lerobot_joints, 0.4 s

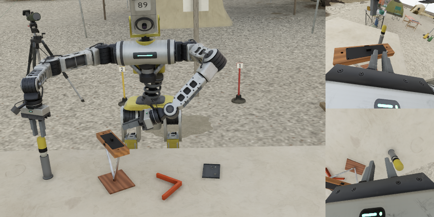R joints 89 47 -87 54 -92 92 27, 557 -407 272, 0 0 -100, -33 -94 0, 30. L joints 97 23 -132 91 -131 -30 38, 463 -63 254, 6 -95 -29, -100 -7 0, 13. Torso joints 481. Base. Camera 1914 204 922, -92 -7 -38, -5 100 -4
{"right_j1.pos": 89.1, "right_j2.pos": 46.6, "right_j3.pos": -86.7, "right_j4.pos": 54.2, "right_j5.pos": -92.0, "right_j6.pos": 91.9, "right_j7.pos": 26.8, "right_grip.pos": 27, "left_j1.pos": 97.1, "left_j2.pos": 23.2, "left_j3.pos": -132.3, "left_j4.pos": 91.1, "left_j5.pos": -131.4, "left_j6.pos": -29.9, "left_j7.pos": 37.7, "left_grip.pos": 12, "t1.pos": 480.8, "forward.pos": 0.0, "left.pos": 0.0, "turn_left.pos": 0.0}

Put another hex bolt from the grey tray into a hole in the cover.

{"right_j1.pos": 89.1, "right_j2.pos": 46.6, "right_j3.pos": -86.7, "right_j4.pos": 54.3, "right_j5.pos": -92.0, "right_j6.pos": 91.8, "right_j7.pos": 26.9, "right_grip.pos": 27, "left_j1.pos": 97.7, "left_j2.pos": 33.3, "left_j3.pos": -126.1, "left_j4.pos": 100.0, "left_j5.pos": -123.2, "left_j6.pos": -8.8, "left_j7.pos": 31.7, "left_grip.pos": 12, "t1.pos": 480.9, "forward.pos": 0.0, "left.pos": 0.0, "turn_left.pos": 0.0}
